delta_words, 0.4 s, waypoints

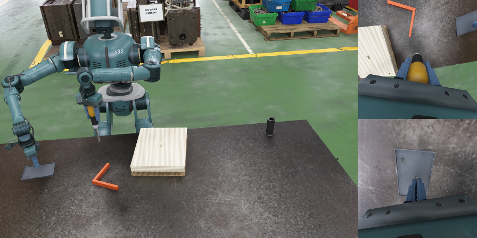R -735 996 1161, 5 100 -2, -48 4 87, 2. L -428 773 1222, -1 100 0, -94 -1 35, 36. Base. Camera 1035, -2 55 84, 100 4 0

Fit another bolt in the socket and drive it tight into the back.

R right 72 up 11 away 15 tipnear 10 ccw 33 tipright 15 close 2 L right 5 down 8 near 2 close 36
